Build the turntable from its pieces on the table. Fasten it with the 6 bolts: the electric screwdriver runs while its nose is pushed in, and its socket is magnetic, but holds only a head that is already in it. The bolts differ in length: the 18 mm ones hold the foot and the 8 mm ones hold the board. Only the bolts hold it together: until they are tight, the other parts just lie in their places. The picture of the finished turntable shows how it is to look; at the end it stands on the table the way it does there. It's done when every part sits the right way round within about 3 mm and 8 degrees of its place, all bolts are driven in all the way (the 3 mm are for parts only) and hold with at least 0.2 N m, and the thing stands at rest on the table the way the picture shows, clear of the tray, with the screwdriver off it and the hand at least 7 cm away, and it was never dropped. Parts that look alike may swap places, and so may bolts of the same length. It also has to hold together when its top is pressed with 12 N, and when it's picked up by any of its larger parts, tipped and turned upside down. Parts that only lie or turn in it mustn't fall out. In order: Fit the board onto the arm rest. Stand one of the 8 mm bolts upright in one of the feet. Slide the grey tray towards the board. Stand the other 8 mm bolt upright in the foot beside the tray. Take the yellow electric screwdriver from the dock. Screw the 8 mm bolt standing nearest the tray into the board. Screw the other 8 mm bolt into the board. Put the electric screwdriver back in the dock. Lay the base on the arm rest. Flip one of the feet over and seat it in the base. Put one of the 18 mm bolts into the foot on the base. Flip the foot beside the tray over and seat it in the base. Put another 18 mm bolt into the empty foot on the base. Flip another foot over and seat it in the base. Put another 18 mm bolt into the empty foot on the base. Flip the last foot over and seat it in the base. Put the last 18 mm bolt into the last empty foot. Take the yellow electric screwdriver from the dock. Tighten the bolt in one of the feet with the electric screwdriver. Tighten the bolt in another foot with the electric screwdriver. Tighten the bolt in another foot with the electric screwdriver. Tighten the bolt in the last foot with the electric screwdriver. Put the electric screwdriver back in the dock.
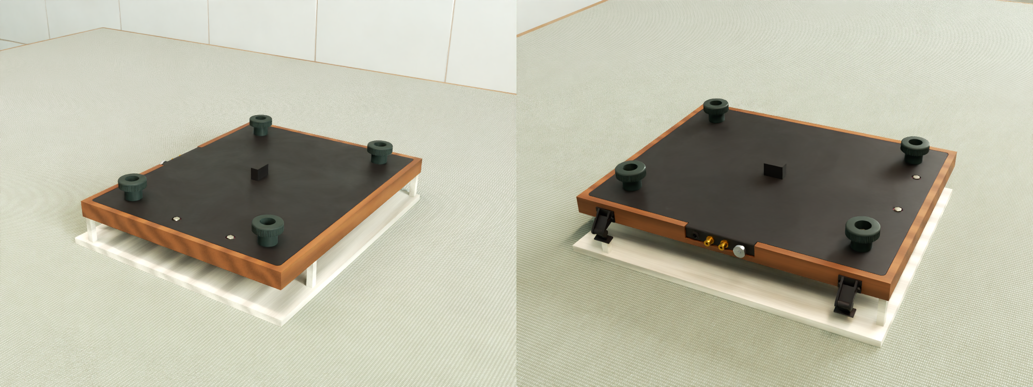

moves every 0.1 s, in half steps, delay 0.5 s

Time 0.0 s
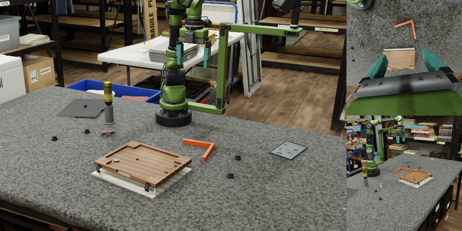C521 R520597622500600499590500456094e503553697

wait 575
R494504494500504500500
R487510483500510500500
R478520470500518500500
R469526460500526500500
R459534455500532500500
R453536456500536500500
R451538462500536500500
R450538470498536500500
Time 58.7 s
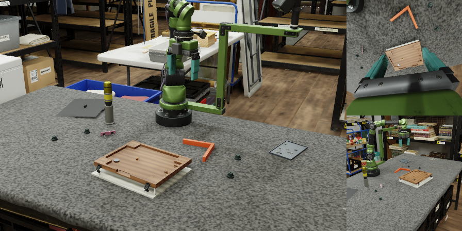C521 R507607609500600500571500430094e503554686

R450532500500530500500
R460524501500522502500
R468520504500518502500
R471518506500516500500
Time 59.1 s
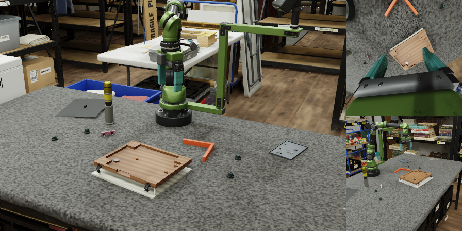C521 R495616606500600500549500413094e502555683

R463522511500520500500
R453530514500528500500
R446534518500532500500
R442538522500534500500
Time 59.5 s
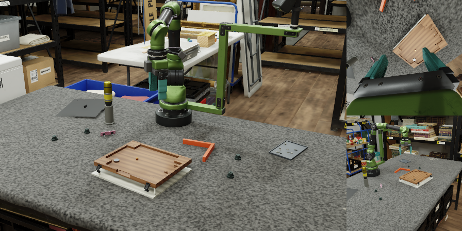C521 R486621606499600500532500405094e501555682

R442538524500536500500
R442538526500538502500
R446536530500536502500
R447534534500536500500
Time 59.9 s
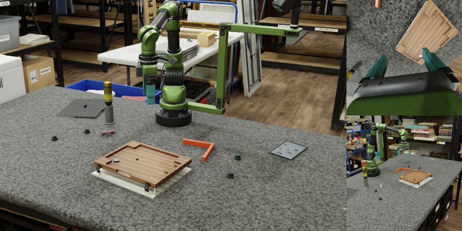C521 R476627609500600500513500401094e499555682

R453530535500534500500
R455528533500532500500
R464524527500526500500
R476518520500518500500
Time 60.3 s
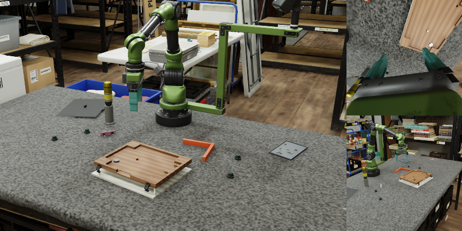C521 R464636615499600500486500401094e497556682

R478518520500516500500
R472520524500520502500
R468526530500526502500
R463532537500532500500
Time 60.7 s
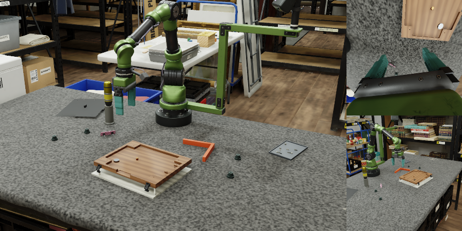C521 R455642622500600500463500407094e495556682

R461536543500536500500
R460538545500536500482
R462538547500536500500
R466540548500538500500
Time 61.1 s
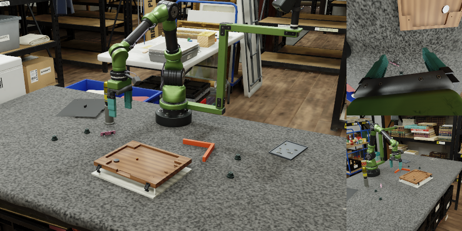C521 R450645626499600500452499412094e495556682

R474544548500538500500
R480546547500536500500
R487550545500534500500
R487554543500532502500
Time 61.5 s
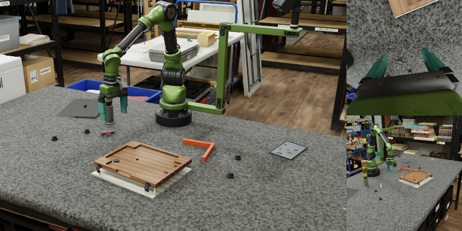C521 R441654637500600500428500430093e491557680

R490556531500524502500
R495552518500512500500
R500540506
R500526502
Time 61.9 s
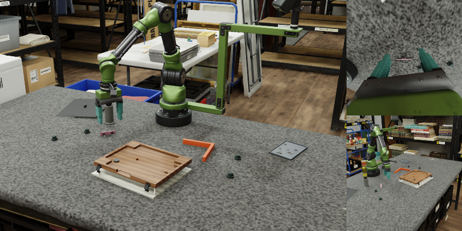C521 R436665647500600500412500452076e488558678

R498516500
R498510500
R500506500
R500504500
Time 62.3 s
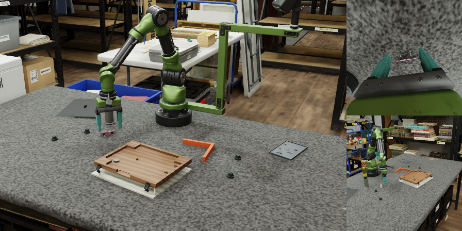C521 R435675652500600500407500463076e484561672

hold
hold
hold
hold
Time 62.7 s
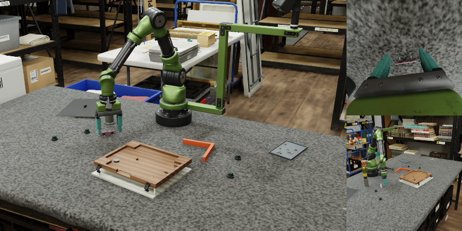C521 R435678652500600500407499463076e482562671

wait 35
R498500506498502500503
R495500518490502497500
R490498529481500492500
R483498537473498488500
R481500539471500488503
R485508535475500490495
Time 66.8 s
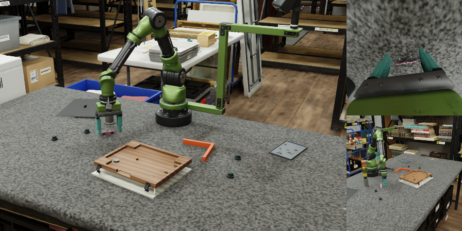C521 R435678652500600499407499463076e482562671

R490514523485500493500
R495518510492500497500
R498518500498500500505
R502514500
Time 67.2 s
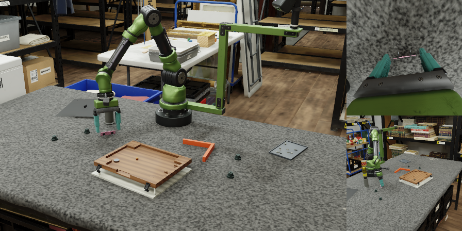C521 R432678659507598482407499463079e475561680

R500508500
R500506500
R500504500
hold
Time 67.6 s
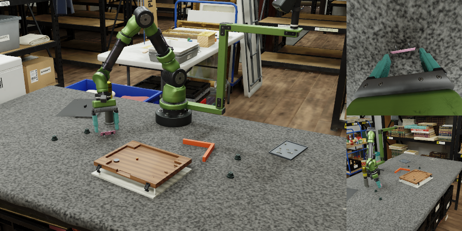C521 R430682662510596474407500463074e469563682

hold
R500500500500500500460
R500500500500500500460
R500500500500500500460
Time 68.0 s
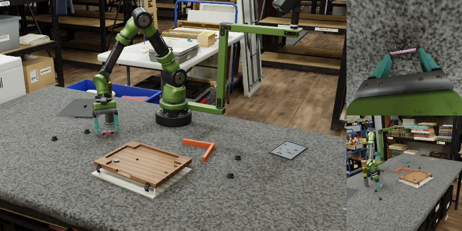C521 R430683662510596475407500463074e468563681

hold
hold
R500500500500500500490
R500500500500500500490
R500500500500500500490
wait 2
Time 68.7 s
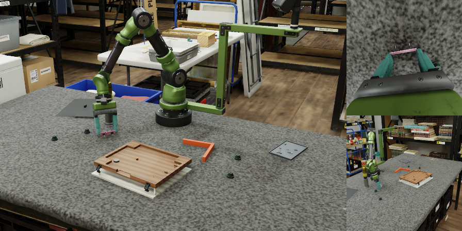C521 R431683662510596475407500463064e468563681

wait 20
R500488500
R502470498500498500500
R503452490498490502500
R506444478498482506500
R510450471495474508500
R513462465495466508500
R513472461493464508500
R515478461491464509500
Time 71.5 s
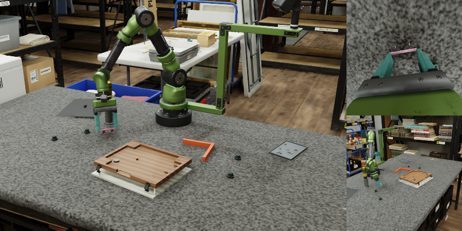C521 R431677662510596474408499460064e473561683

R515482461491464509500
R513482461491464507500
R513482463491464507500
R515484465491464507500
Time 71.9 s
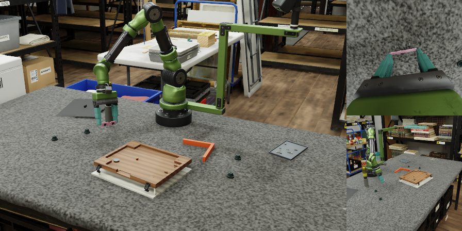C521 R433669656510596474418493443064e478558686

R515486467491464509500
R515488467491466509500
R514490469491466509500
R516492471491464507500
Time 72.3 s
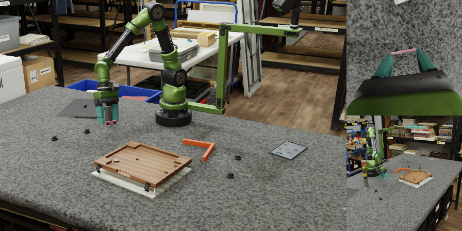C521 R436665646511595470439483422064e481557686

R514494475491464507500
R512496477491466509500
R511498481491472507500
R509498485492478505500
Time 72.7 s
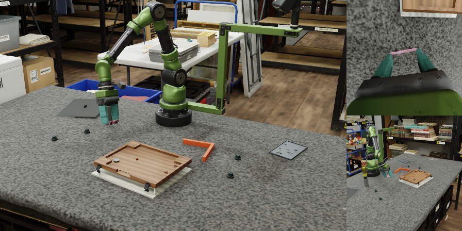C521 R439662639513594468463474411064e482557686

R511500483492476505500
R514500479491470507500
R518500475491468509500
R522498472489466509500
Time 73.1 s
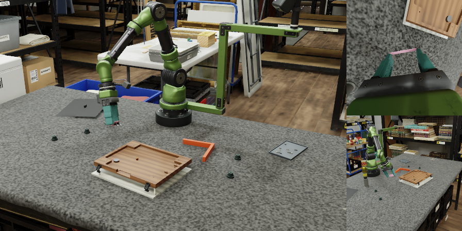C521 R442661634516593466488467406064e482557686

R526498470489466509500
R527498468489466509500
R531498466489466509500
R535498465487466509500
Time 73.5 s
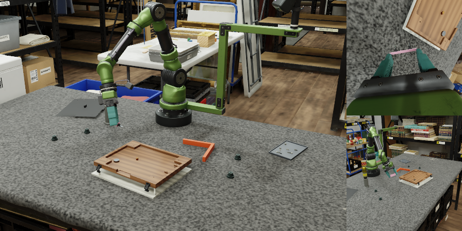C521 R445661630518591464509461408064e482557685

R537498463487466509500
R537498465489470507500
R530498470492476505500
R524500476492482505500
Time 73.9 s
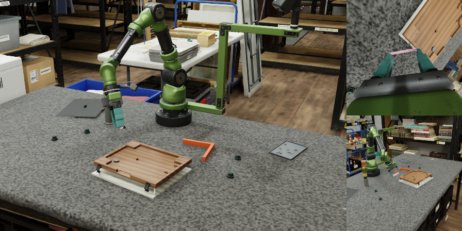C521 R451660623521590462535456417064e481558684

R524500474492482505500
R531502468490476505500
R535500463487472507500
R539498459487468509500
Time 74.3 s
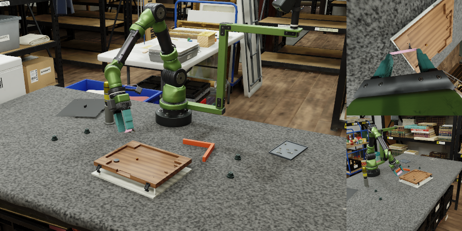C521 R458660615525588460555453431064e481558683

R539496459485466511500
R537496459485466509500
R535496461485468509500
R533496462485468509500
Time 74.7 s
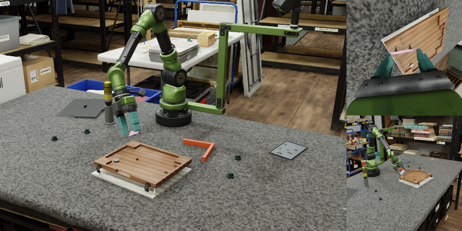C521 R465660608528586458567451445064e481559681

R531498464483468509500
R531498468485470509500
R524498474487476507500
R520498479490480505500
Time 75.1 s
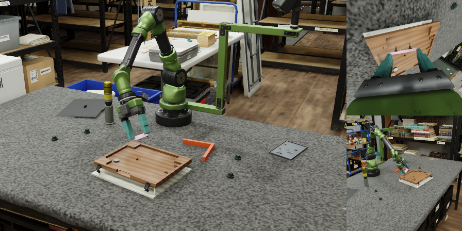C521 R473660600533584457582452469064e479560677

R518500477488480505500
R522500474485476507500
R524500470483472509500
R528498470481470509500
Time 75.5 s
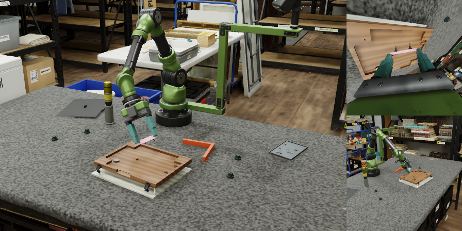C521 R479659593537582456589456493064e478562674

R528498470481468509500
R529496468481468509500
R529498468481468509500
R528498470479470508500
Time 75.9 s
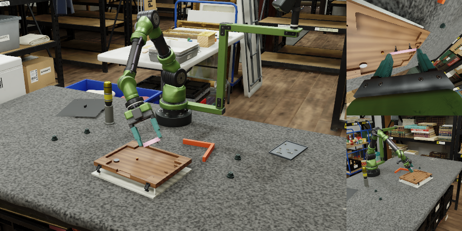C521 R484659587541579454591461513064e475564671

R526500470479470506500
R526498470479470506500
R528498470477470506500
R528500470477472508500
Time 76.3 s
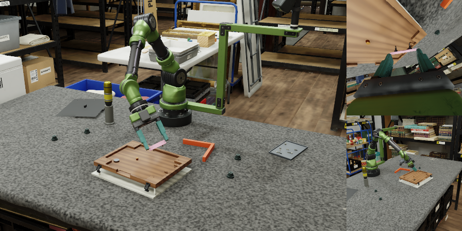C521 R490659580547576454587470540064e472568668

R526502470477472506500
R528500470478470504500
R522508472480474502500
R518520477484478501500
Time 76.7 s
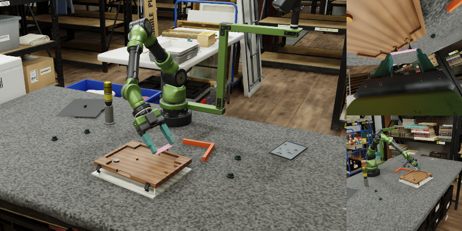C521 R496658574553571454576483562064e467573663

R511524487490486499500
R504522496
R500518502
R500514502
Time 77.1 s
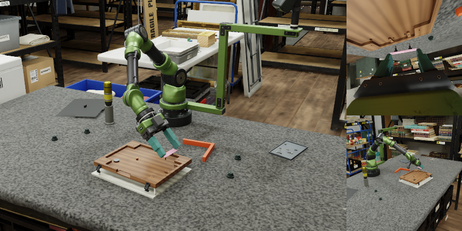C521 R501659567560566455562497579064e463579658

R500508500
R500504500
R500502500
R500502500
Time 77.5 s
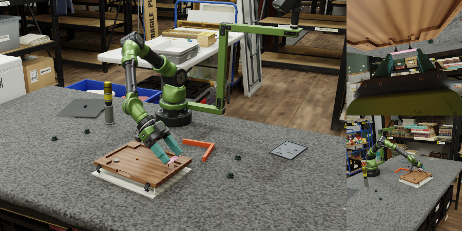C521 R503664566563564456557500582064e460584656

hold
hold
hold
hold
